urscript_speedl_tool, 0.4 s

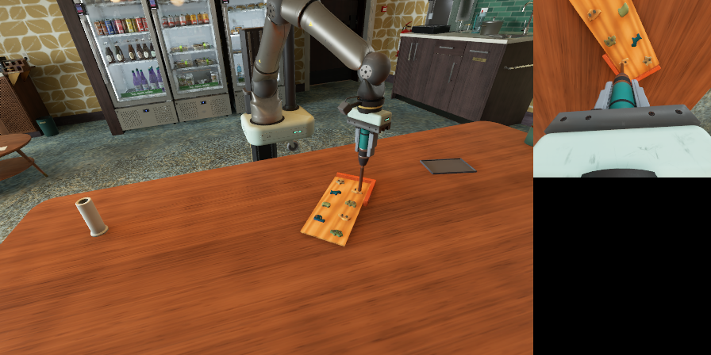R 261 360 701, 2 100 1, -53 0 85, 33. Base. Camera 522, -4 53 85, 100 8 0

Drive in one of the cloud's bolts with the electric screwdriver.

speedl(in_tool([-0.003, -0.001, 0.008, 0.00, 0.00, 0.00]), a=5)
rq_move(202)
set_base([0.000, 0.000, 0.000])
